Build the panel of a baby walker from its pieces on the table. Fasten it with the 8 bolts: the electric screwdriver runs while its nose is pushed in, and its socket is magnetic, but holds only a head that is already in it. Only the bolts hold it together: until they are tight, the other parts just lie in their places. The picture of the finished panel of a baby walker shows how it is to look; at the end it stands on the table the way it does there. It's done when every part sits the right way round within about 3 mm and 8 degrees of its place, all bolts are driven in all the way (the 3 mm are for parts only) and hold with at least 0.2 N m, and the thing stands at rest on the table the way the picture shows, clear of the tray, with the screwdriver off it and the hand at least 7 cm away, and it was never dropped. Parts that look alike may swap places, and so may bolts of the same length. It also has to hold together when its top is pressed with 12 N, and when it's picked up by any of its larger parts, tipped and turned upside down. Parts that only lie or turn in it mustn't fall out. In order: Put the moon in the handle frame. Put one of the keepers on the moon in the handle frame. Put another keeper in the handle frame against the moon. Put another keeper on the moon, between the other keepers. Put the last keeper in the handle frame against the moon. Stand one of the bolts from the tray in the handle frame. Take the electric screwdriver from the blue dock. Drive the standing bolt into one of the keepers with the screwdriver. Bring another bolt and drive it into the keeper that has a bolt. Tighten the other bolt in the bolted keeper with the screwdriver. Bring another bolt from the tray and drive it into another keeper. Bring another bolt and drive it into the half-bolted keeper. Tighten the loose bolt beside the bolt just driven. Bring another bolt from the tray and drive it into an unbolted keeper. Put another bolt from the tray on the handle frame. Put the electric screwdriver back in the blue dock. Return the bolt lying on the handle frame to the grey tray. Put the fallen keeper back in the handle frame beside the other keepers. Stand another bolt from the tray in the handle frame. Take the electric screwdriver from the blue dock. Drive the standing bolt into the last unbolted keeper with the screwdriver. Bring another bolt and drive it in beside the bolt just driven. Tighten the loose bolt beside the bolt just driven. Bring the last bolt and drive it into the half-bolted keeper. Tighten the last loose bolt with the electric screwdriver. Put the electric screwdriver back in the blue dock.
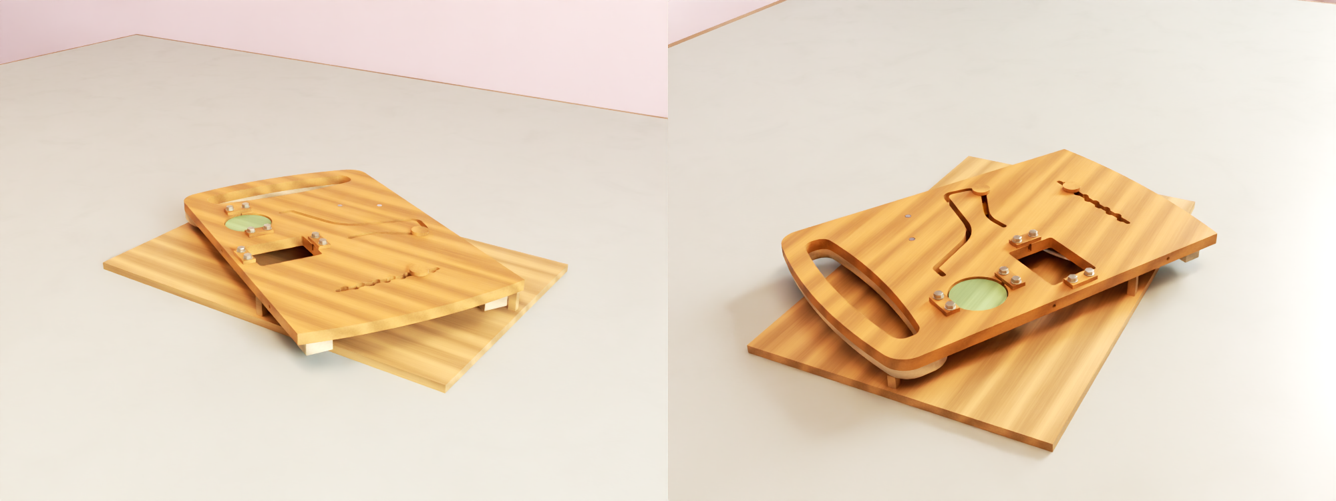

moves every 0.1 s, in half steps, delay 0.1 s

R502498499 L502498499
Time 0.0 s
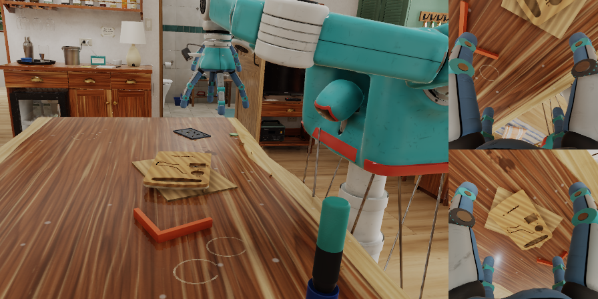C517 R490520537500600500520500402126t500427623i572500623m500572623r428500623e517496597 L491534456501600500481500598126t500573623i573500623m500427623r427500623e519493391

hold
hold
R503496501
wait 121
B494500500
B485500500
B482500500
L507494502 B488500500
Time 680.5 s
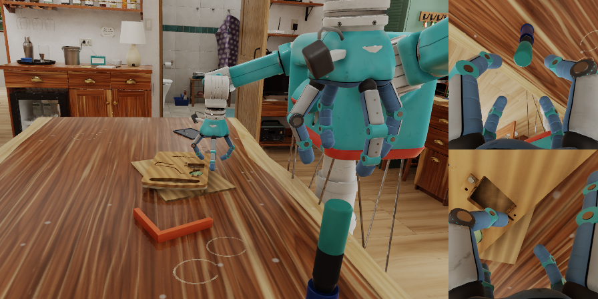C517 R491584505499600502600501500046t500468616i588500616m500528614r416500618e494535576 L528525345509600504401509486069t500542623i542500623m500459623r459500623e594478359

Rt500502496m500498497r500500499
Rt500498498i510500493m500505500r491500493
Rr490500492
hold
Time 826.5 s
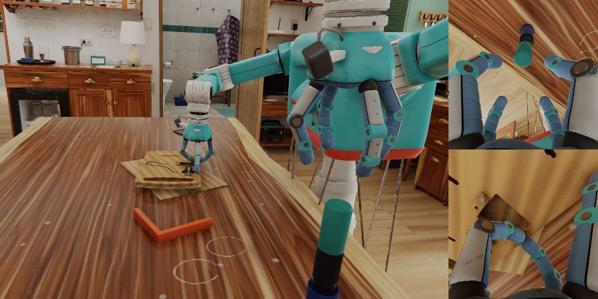C517 R479589507500600500600500506001t500493610i590500614m500507610r411500614e493532578 L528525345509600504401509486069t500542623i542500623m500459623r459500623e594479359

R500484500t500498501m500502501r497500499
R500482500t500495501i506500495m500505501r495500496
R500484500t500488501i503500497m500512502r495500496
Ri503500497m500511501r497500497
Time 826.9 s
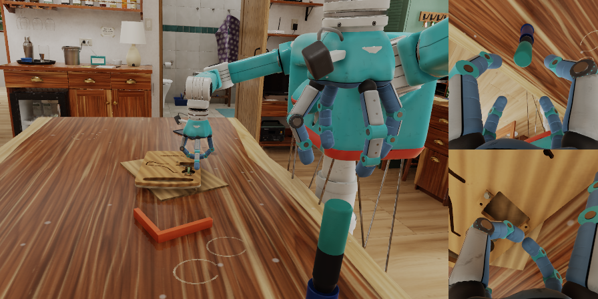C517 R478585507500600500600500506007t500490611i594500611m500510610r408500612e492530578 L528525345509600504401509486069t500542623i542500623m500459623r459500623e594479359

R503494501t500493500
Rr497500497
hold
R500496500r497500497
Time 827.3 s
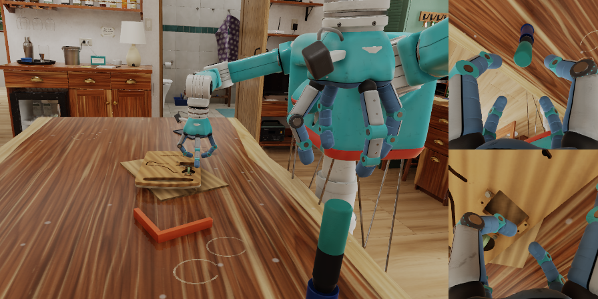C517 R478585507500600500600500506025t500481611i596500609m500519611r407500612e492530578 L528525345509600504401509486069t500542623i542500623m500459623r459500623e594479359

Rr497500497
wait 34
R502498499
R504502499
R506506498
R508512497
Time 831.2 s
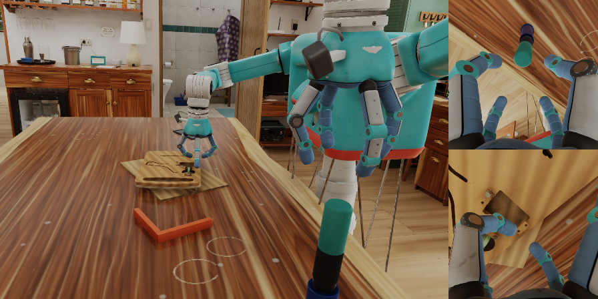C517 R479585507500600500600500506025t500480611i596500608m500519611r407500612e492530578 L528525345509600504401509486069t500542623i542500623m500459623r459500623e594479359

R508516499
R506514500
R504510499
R502508499
